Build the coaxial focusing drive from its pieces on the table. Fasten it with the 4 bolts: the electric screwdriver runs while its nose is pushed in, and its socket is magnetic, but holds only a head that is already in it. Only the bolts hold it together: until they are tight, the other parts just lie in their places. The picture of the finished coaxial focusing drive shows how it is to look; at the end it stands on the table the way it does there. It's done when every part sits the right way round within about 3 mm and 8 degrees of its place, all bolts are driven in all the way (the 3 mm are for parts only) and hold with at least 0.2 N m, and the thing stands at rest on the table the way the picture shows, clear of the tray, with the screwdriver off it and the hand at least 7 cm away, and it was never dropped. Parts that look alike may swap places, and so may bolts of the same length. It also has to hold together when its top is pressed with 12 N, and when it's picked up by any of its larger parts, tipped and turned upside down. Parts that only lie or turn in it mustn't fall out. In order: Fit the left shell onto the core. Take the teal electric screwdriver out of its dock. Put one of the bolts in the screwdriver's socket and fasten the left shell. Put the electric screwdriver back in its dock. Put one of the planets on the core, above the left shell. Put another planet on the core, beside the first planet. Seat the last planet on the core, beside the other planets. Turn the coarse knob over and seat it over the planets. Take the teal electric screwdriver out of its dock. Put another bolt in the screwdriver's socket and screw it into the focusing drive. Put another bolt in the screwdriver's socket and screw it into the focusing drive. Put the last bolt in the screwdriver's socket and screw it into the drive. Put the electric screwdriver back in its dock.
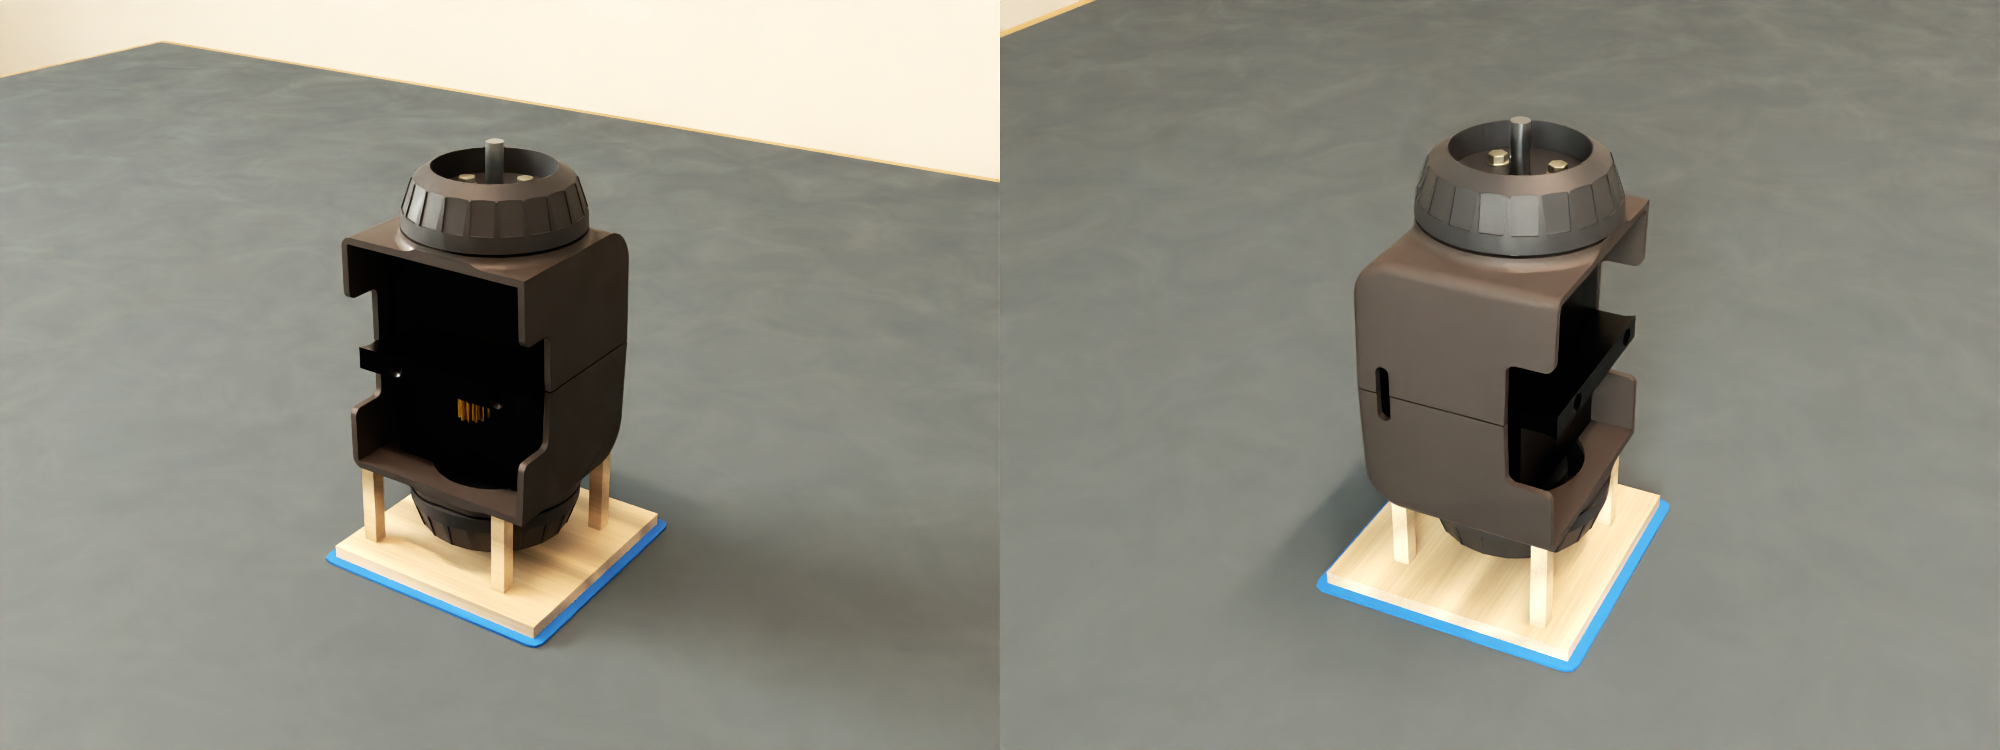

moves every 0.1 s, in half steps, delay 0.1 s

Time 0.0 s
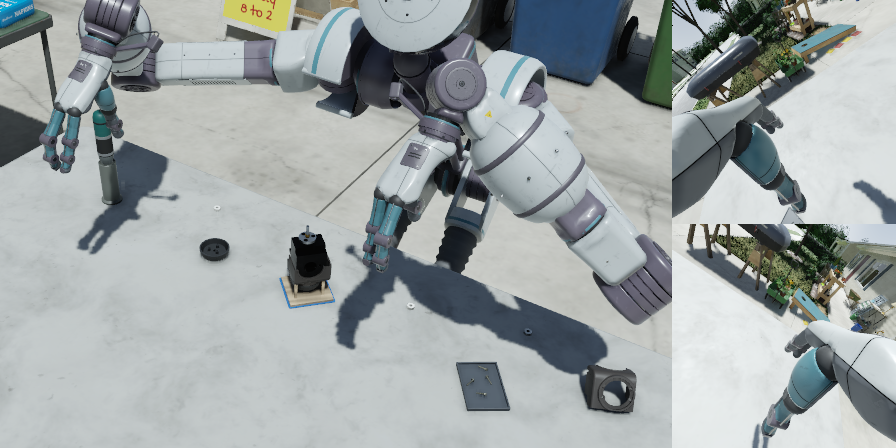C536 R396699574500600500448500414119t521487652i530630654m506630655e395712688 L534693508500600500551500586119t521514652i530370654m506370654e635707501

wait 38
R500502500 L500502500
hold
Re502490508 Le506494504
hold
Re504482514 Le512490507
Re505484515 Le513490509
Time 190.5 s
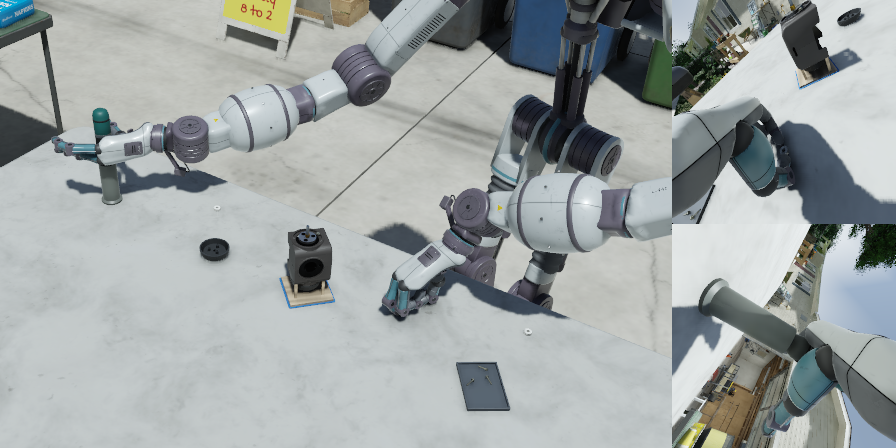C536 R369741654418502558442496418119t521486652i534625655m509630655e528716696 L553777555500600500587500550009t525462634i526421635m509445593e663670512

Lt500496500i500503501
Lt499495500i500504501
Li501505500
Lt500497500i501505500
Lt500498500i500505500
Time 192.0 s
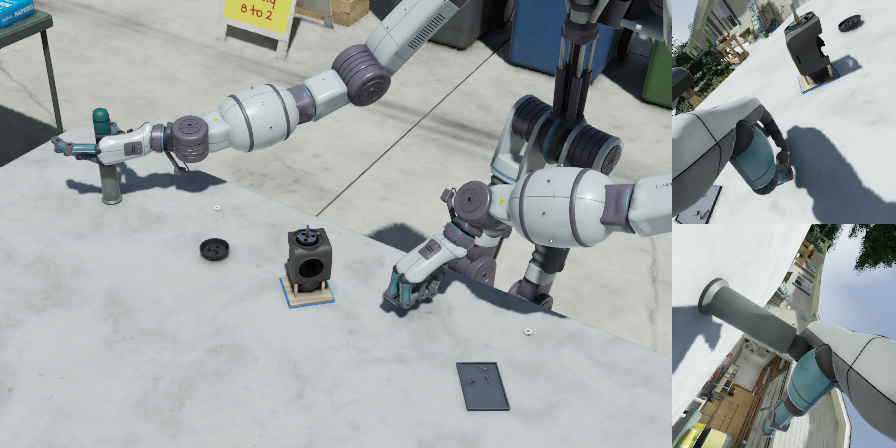C536 R369741654418501558442496418119t521486652i534625655m509630655e528717696 L553772555500600500587500550000t524457633i527427635m509446584e664668511

L500490500t500494498m500499497
Li501505498
Lm500499498
Lm500499498
Li501506497
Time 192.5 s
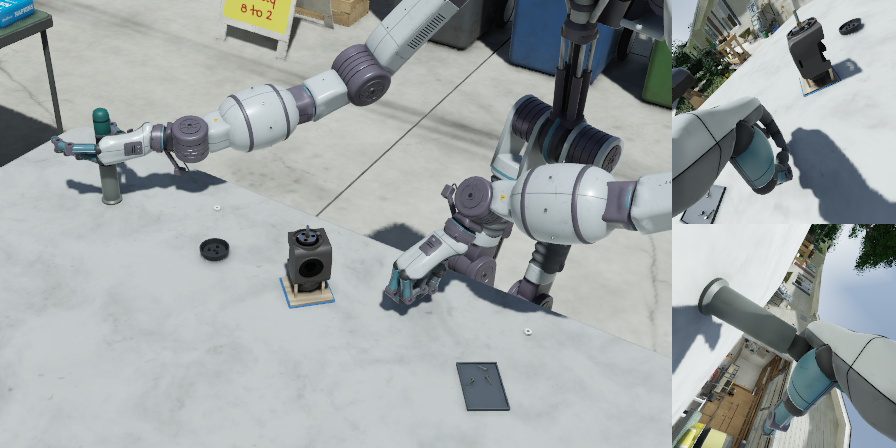C536 R369741654418501558442496418119t521486652i534625655m509630655e528716696 L553770555500600500587500550000t524457633i527427636m509445580e665666511

hold
hold
hold
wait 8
Lt502495497
hold
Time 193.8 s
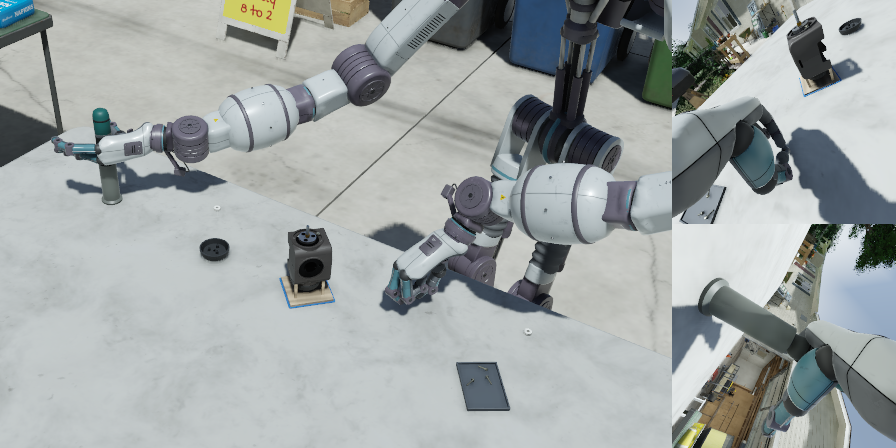C536 R369741654418501558442496418119t521486652i534625655m509630655e528716696 L553770555500600500587500550000t524457634i527428636m509444579e665666511

hold
hold
Lt500494498
hold
hold
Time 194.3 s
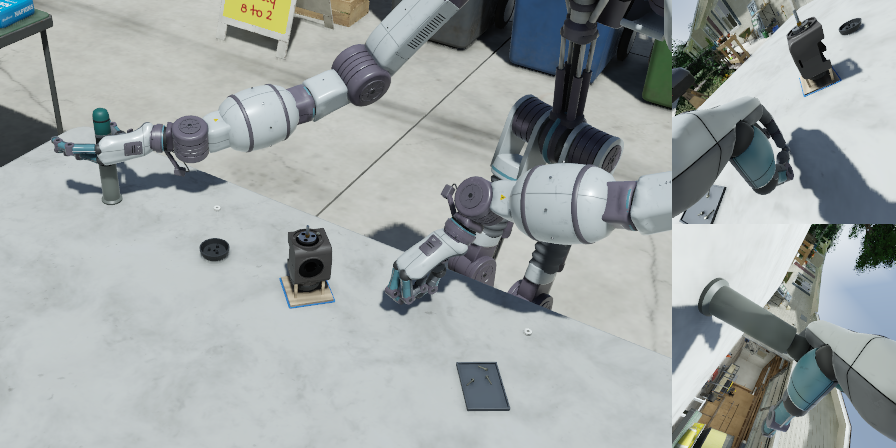C536 R369741654418501558442496418119t521486652i534625655m509630655e528716696 L553770555500600500587500550001t525457634i527428636m509444579e665666511

hold
hold
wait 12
R512500492 L498492501e496494497
R532500478 L498482501
R558500460 L494466501
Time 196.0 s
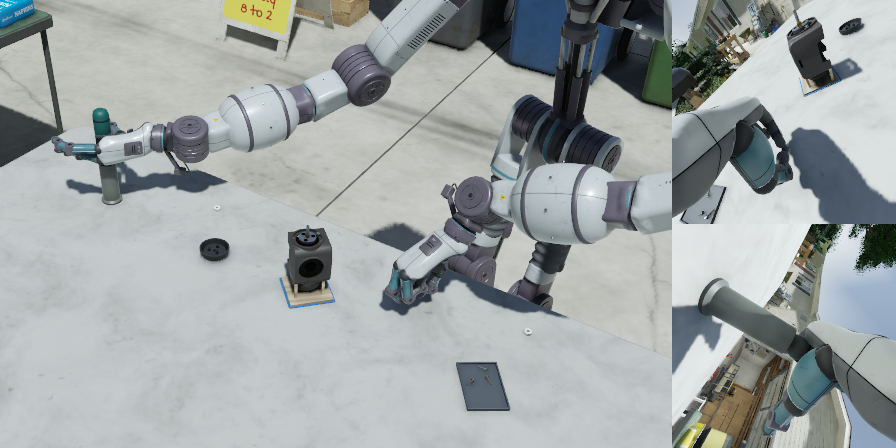C536 R370741653418501558442496418119t521486652i534625655m509630655e528717696 L553770555500600500587500550001t524457634i527428636m509444579e665666510

R577498447 L487454501500504500500e494474492
R585496441 L479438503500508500500
R586498442 L473426504500512500500e487456486
R579502452497500495500 L469420505500512500500
R569502468491500486500e551528496 L463414506500514500500e478448486
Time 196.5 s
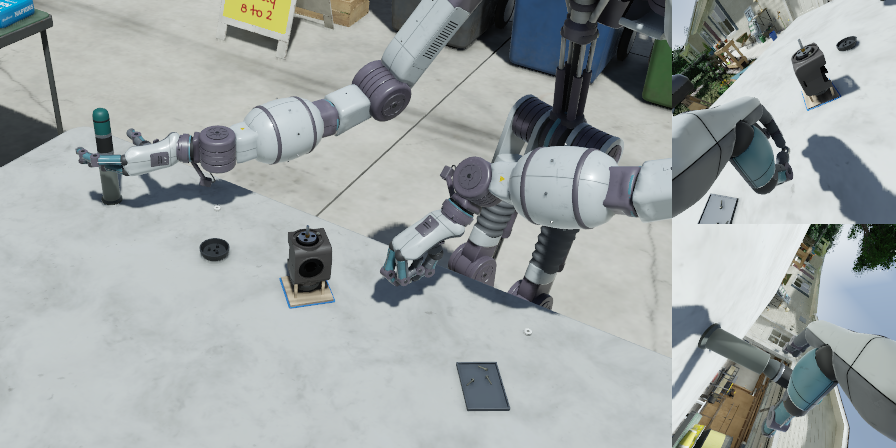C536 R388740641418502557443496418119t521486652i534625655m509630655e542726693 L549757555500600500589500546001t524457634i527428636m509444579e663659508

R554498484485500478500e526516519 L460416505500514500500
R546500494482500471500 L463422506500514500500
R540502501480498467500e509506529 L466440507501512497500
R540498501479498465500 L464450504500512500500
R538494502479498465500 L459464502500514500500
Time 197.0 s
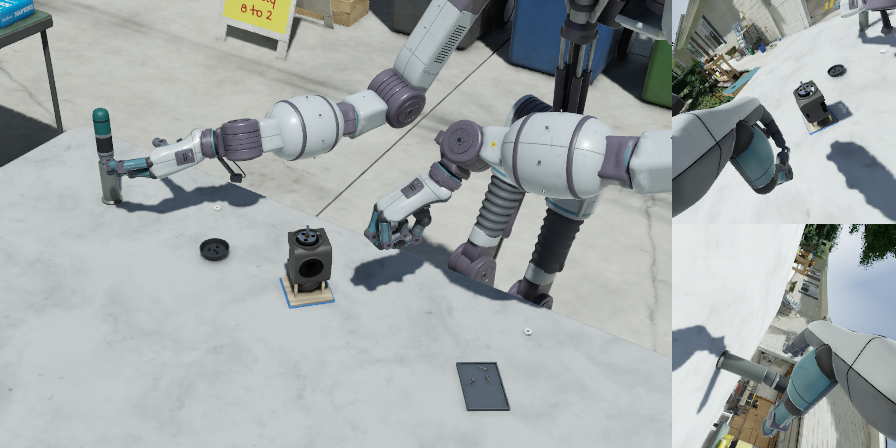C536 R402742636420525555443497418119t521486652i534625655m509630655e550731697 L540737557500600500594500535000t524457634i527428636m509444579e658648505

R542498500479498464500 L454478506500520500500
R543500502479498464500 L442488507502526499500e453476502
R538498502479498465500 L429494504500530500500
R537502505479498465500 L417496506500532500500
R536506505479498464500 L410500511501536502500e421474515
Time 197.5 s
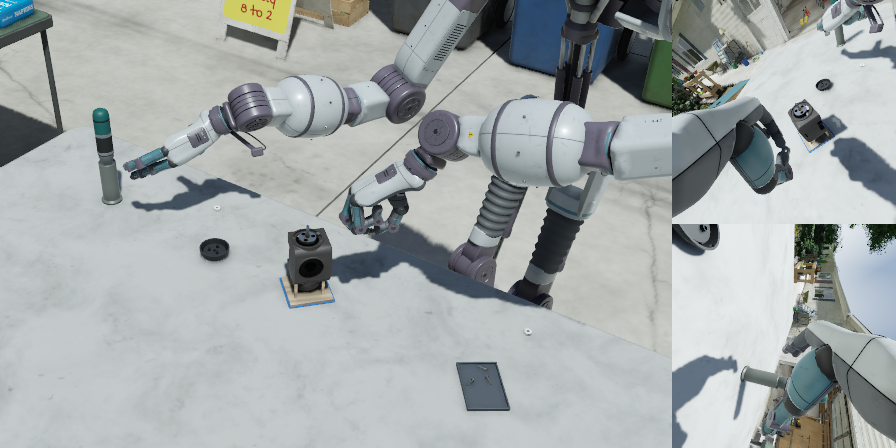C536 R414742635431556545445499417119t521486652i534625655m509630655e551731703 L527732558500600500599500517000t524457634i527428636m509444579e648642506

R535506504479498464500 L408500512501536502500
R535502504479498464500 L413502512501534502500
R537502505479498464500 L425504511500530500500
R537502505479498464500 L437504507500526500500
R537502505479500464500 L451504508501520502500t501495497
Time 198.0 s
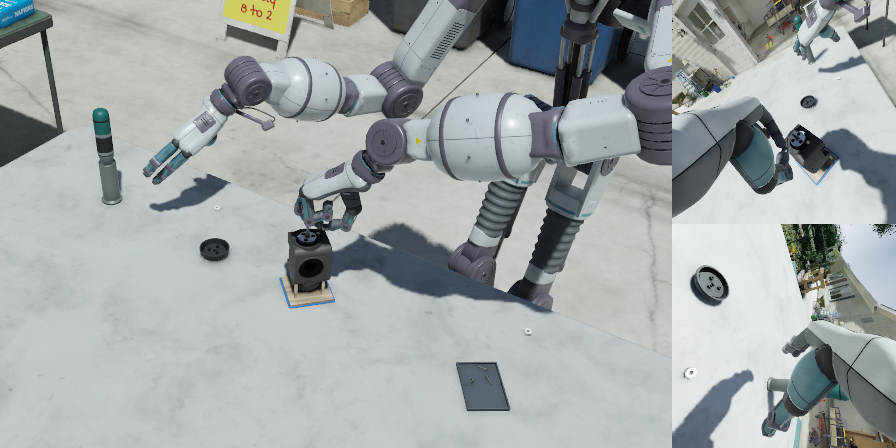C536 R424744635450581531447500415119t521486652i534625655m509630655e550731706 L506732561501600500599499487000t524457634i527428636m509444579e627635511

R536502505479500464500 L464510508501516502500
R536502507479498464500 L479522507501510502500e473504513
R535502508479498464500 L489532505
R535504508479498464500 L495534504
R536508505479498464500 L501532506
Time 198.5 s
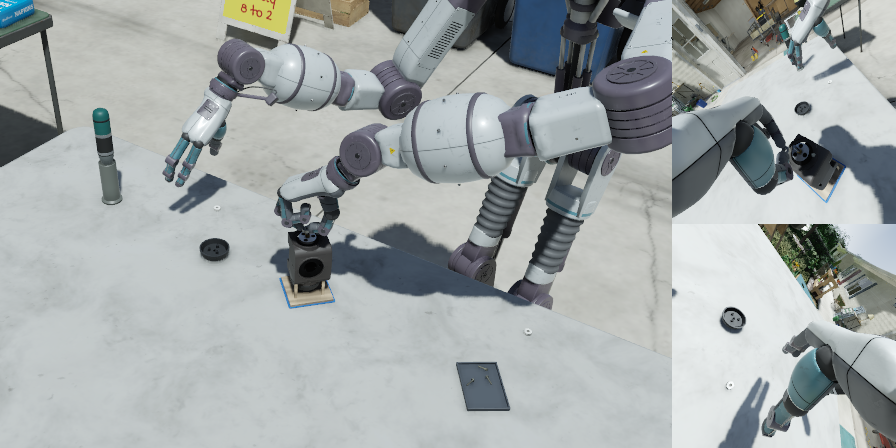C536 R435745636476596514449500414119t521486652i534625655m509630655e549730706 L497736563500600500597500475001t525457633i527428635m509444579e618635515

R530506504483500468500 L501520502500500500500
R525504502486500474500 L501510502
R516504501492500482500
hold
hold
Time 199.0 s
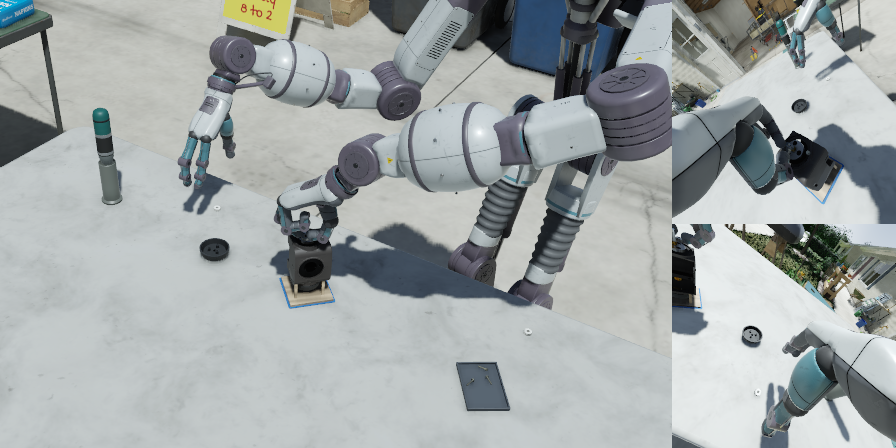C536 R444747636500600500451500413119t521486652i534625655m509630655e549730705 L497741564500600500597500475001t525457633i527428635m509444579e617638516

hold
hold
hold
hold
hold
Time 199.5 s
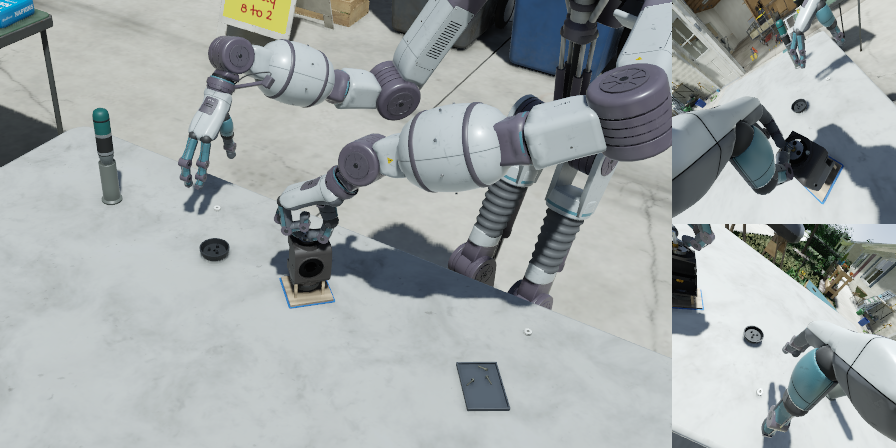C536 R444747636501600500450500413119t521486652i534625655m509630655e549730705 L497741564500600500597500475001t525457633i527428635m509444579e617638515

hold
Lt500495498
hold
hold
hold
hold
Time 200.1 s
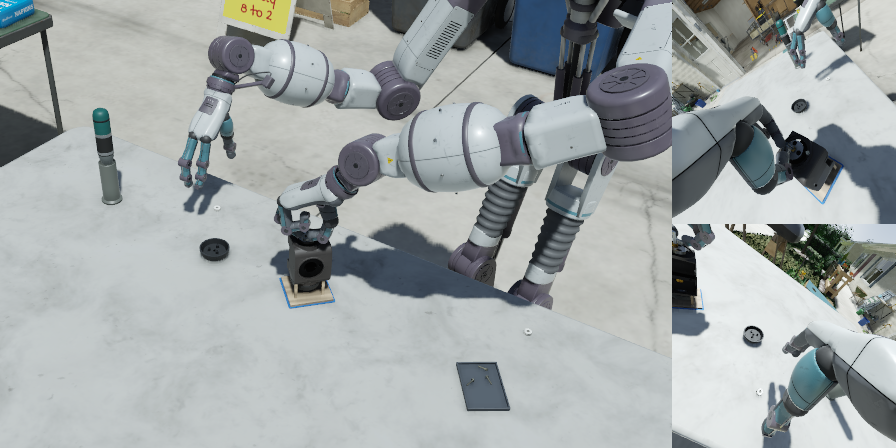C536 R444747636501600500450500413119t521486652i534625655m509630655e548730705 L497741564500600500597500475001t524457634i527428635m509444579e617638515

hold
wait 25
Lt501495498
hold
hold
hold
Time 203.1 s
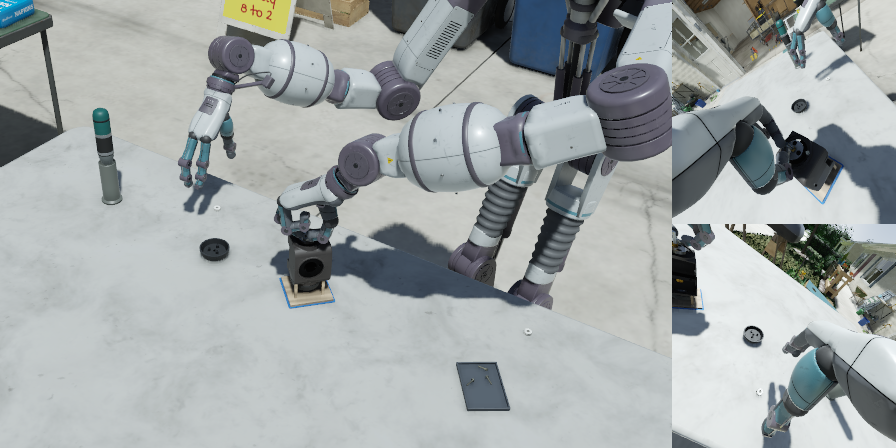C536 R444747636501600500450500413119t521486652i534625655m509630655e548730705 L497741564500600500597500475001t524457634i527428635m509444579e617638515

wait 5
L500502500
L500506500
hold
L501504502
L501504502
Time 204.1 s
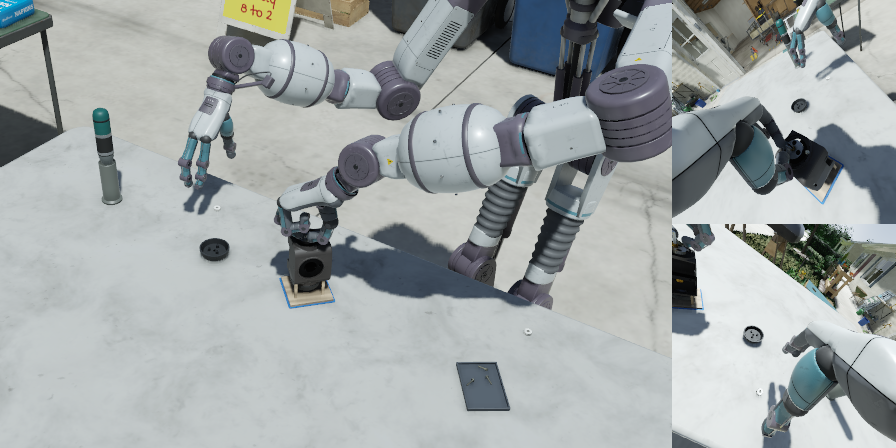C536 R444747636501600500450500413119t521486652i534625655m509630655e548730705 L497742564500600500597500475001t524457634i527428635m509444579e617638516

hold
hold
L499506503
L499508503
L501510502
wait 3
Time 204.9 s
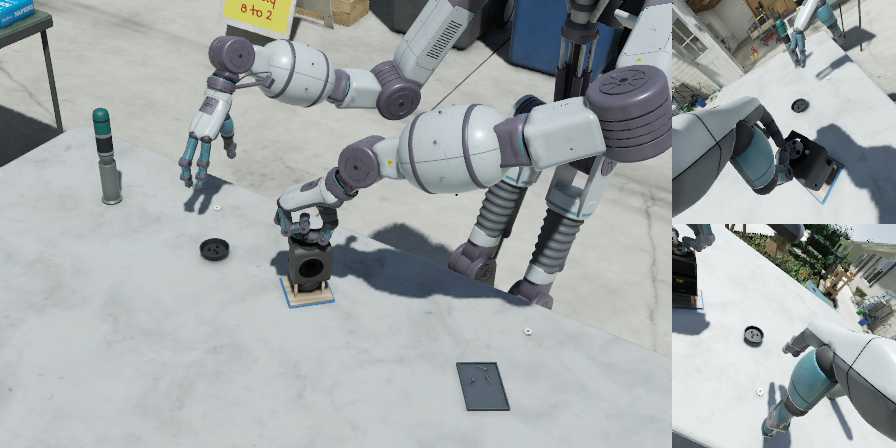C536 R444747636501600500450501413119t521486652i534625655m509630655e549730705 L497742564500600500597500475001t524458633i527429634m509444579e617639516

hold
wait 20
Lt502494498
hold
hold
Li500504499
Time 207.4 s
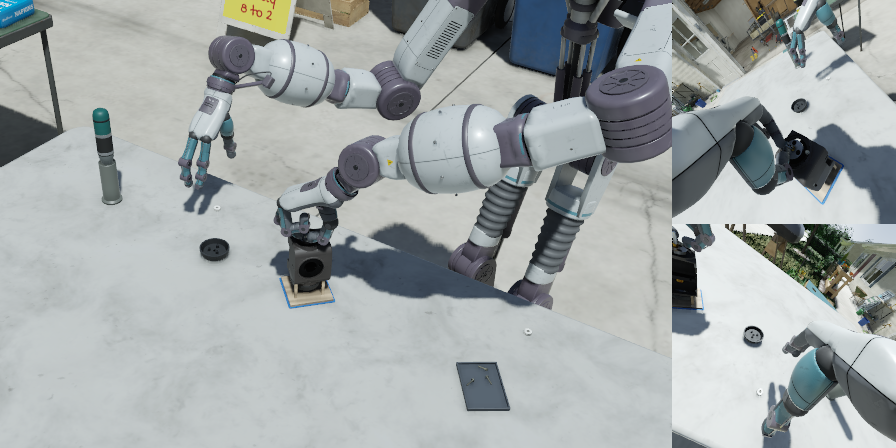C536 R444747636501600500450500413119t521486652i534625655m509630655e548730705 L497742564500600500597500475001t524458634i527429634m509444579e617639516

hold
Lt501495498i500503499
Lt500498499i500501499
Lt500501500i501500500
Li500499500
Lt500502500
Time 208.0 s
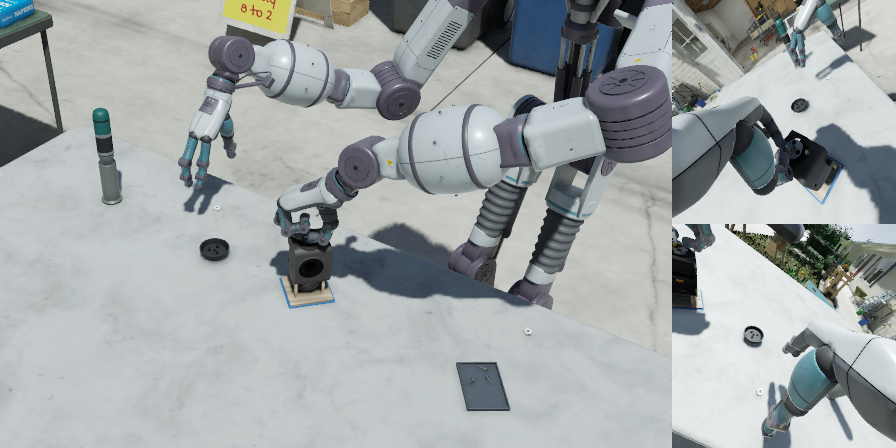C536 R444747636501600500450500413119t521486652i534625655m509630655e548730705 L497742564500600500597500475002t524458633i528428634m509444579e617639516

Li499498500
Lt501503500i500497500
Lt501504500i500496500
Lm500500501
Lt500501500m500501506
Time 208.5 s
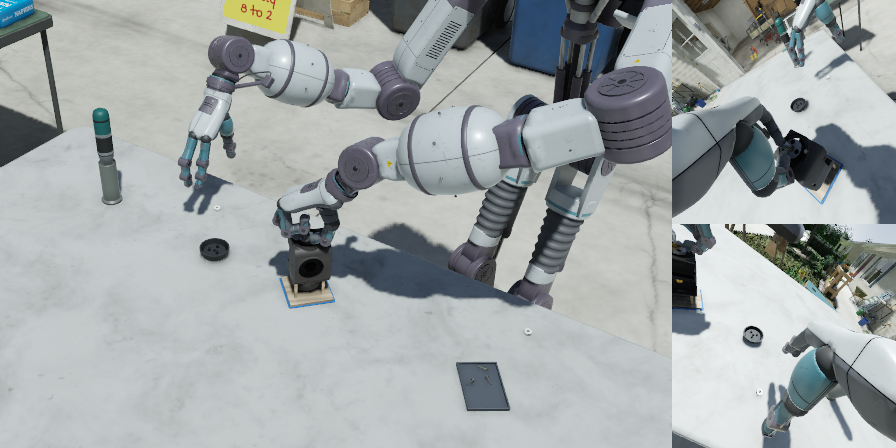C536 R444747636501600500450500413119t521486652i534625655m509630655e548730705 L497743564500600500597500475008t525462633i527424634m509444579e617639516

Li499499501m500500507
Li499499501m500500507
Lt500499500m500500507
Li500499500m500501506
Lm500501505
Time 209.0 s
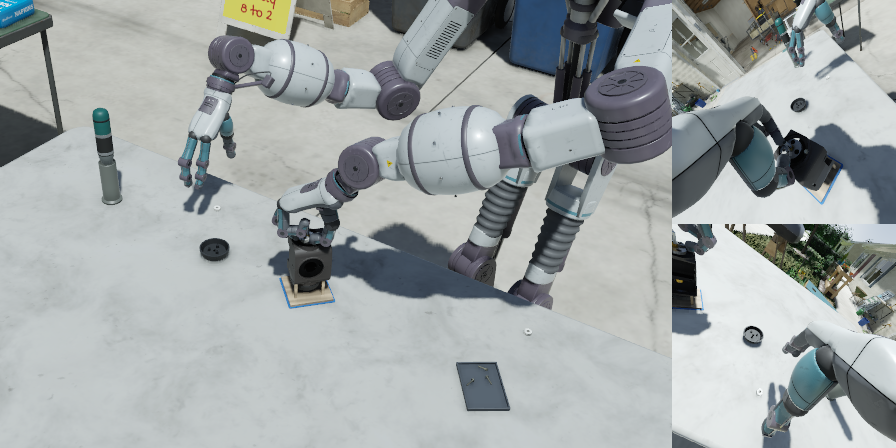C536 R444747636501600500450500413119t521486652i534625655m509630655e548730705 L497743564500600500597500475008t524462633i526422635m509445589e617639516

hold
hold
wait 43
Ri499505498m500495500
Ri495505498m498474495
Ri492505498m498441476
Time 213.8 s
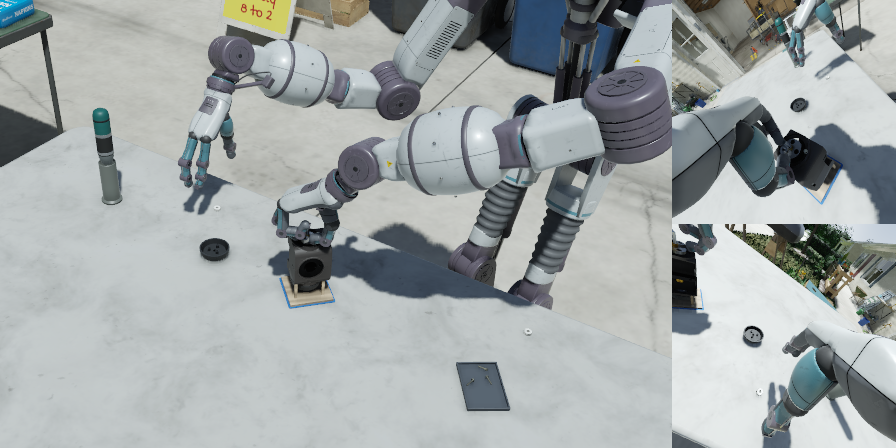C536 R444747636501600500450500413119t521486652i533625655m509629655e548730705 L497743564500600500597500475008t524462633i526422635m509446593e617639516

Ri492505498m500434448
Ri493503498m501458449
Ri496501499m502485469
Rm501497491
Rm500499494
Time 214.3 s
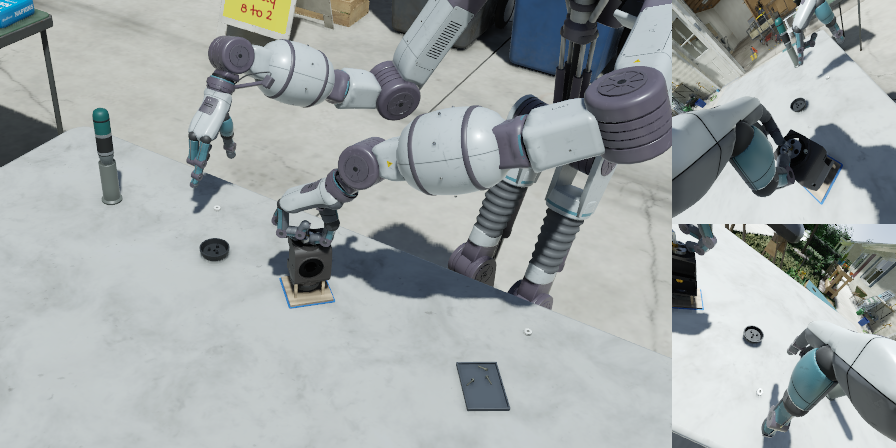C536 R444747636501600500450500413084t521486652i522626654m508556599e548730705 L497743564500600500597500475008t524462633i526422635m509446593e617639516

hold
hold
hold
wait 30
R500502500t500506501i499499500 L500498500t500501500i500499500
R499524498t500509502i499495501e510506493 L501480502
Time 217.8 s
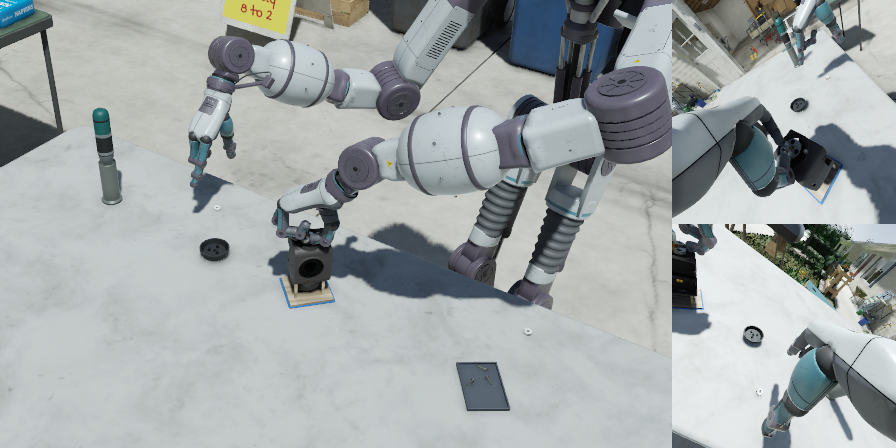C536 R444747636501600500450500413083t521487652i522626654m508555593e548730705 L497743564500600500597500475008t524462633i526422635m509446593e617639516

R497554499t500511501i500493500 L503456501
R499574498t500511500i500493499 L522442496500498500500e527462483
R498574501t500511500i500493499 L549446491500496500500
R503566501t500511500i500493499 L576462487500496500500
R505556502t500510499i500491500 L594484480502494499500
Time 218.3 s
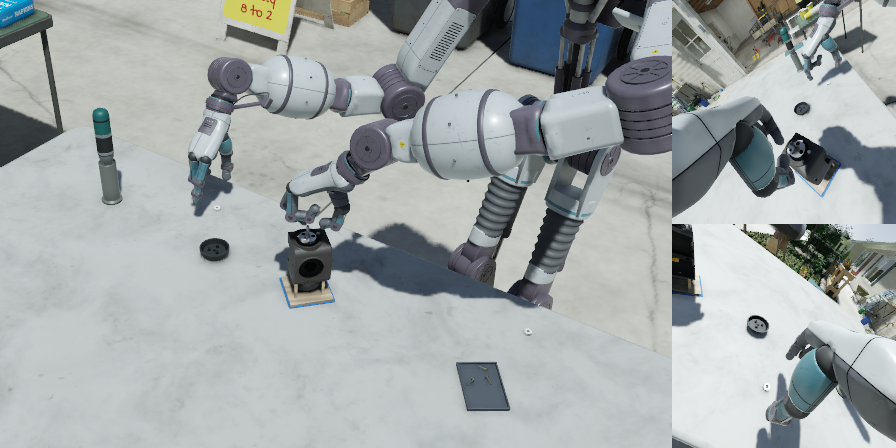C536 R443761636501600500450501413059t521504653i521613655m508555593e552731704 L503732563499600500597501476009t524463633i526421635m509446593e622633513

R503532501499500503500t500510495i500490496 L602496477502494499500e593494468
R502512499t502510487i501490490 L600500478499494498500
Rt502511482i502490485 L600500482499494498500
Ri503491485 L601500484501494497500
Rt501507492i502491491 L597500481502494499500
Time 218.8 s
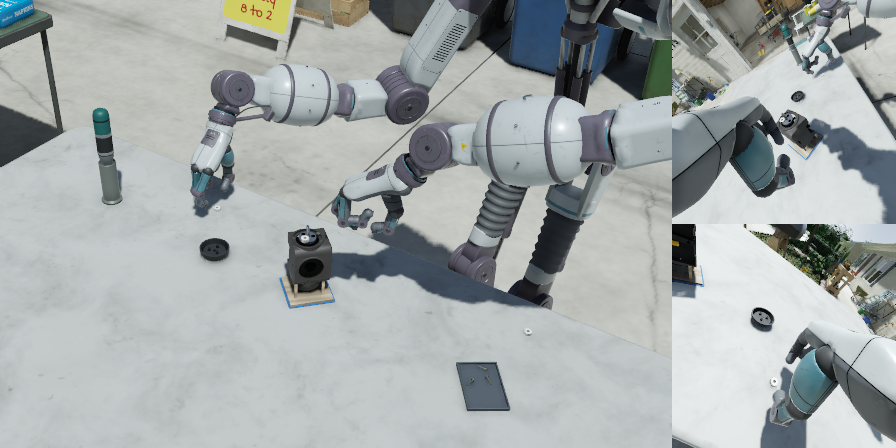C536 R444767636500600500450500413032t524522638i523595641m508555593e554733705 L528730558499600499598501482009t524463633i526421635m509446593e646632505

Rt501508497i502491496 L594502480502494499500e595496491
R500500500t500510499i501491499 L595502478499494498500
Ri501495500 L595500478499494498500
Rt500505500i501495500 L598502479501494497500
Rt500499500i500499500 L601502479501494497500
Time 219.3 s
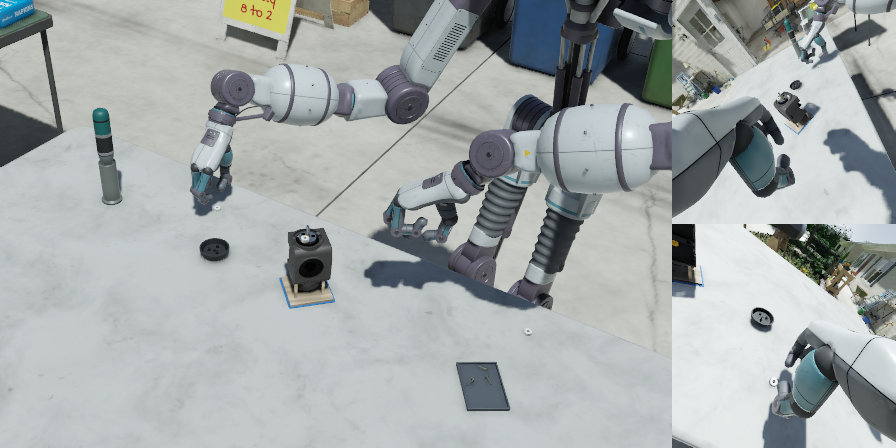C536 R444767636500600500450500413014t524534633i526583635m508555593e554733705 L553731553499600499599501487009t524463633i526421635m509446593e672633503

Rt501500499i501494498m500500498 L602504477500492500500e607492512
Rt501508496i502488495m500499496 L603508479500492500500
Rt502516494i503483493 L598516479501494497500
Ri502488495m500500496 L591522477501494497500
Rt499495504i498510505m500500503 L584542481
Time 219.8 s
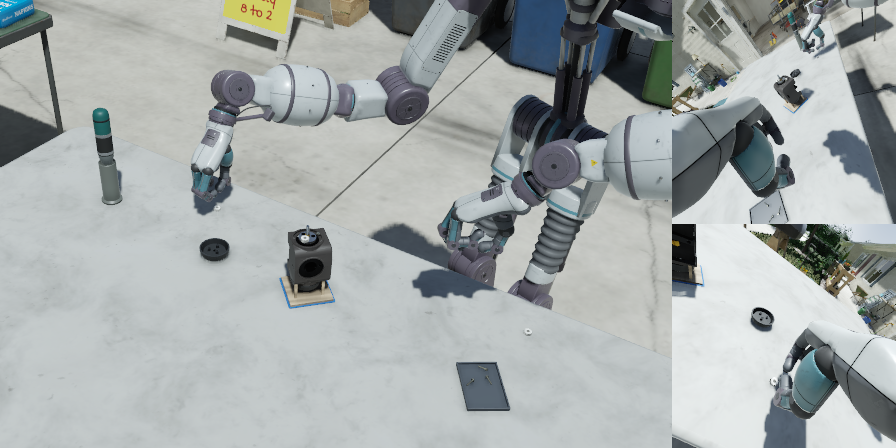C536 R444767636500600499450500413000t525545629i529567629m508554589e554733705 L578732547500600500600500493009t524463633i526421635m509446593e700632506

Rt498491504m500500503 L577560486500496500500
Rt499491504 L572568489500496500500
Rm500501502 L570572489500494500500
L570570489
L570570489499496498500
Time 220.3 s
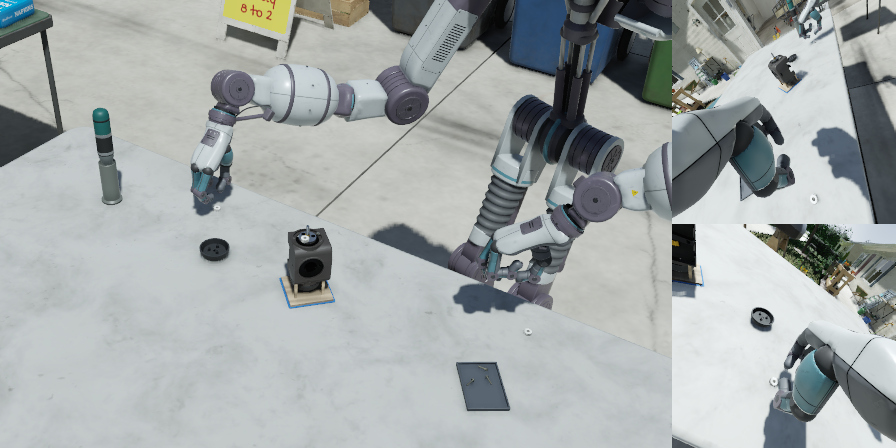C536 R444767636500600500450500413009t524538633i526579635m508554592e554733705 L597748543499600500600501498009t524463633i526421635m509446593e717635512

L563572488500496500500
L551574487500496500500
L533562489e496514502
L513544494
L501524497
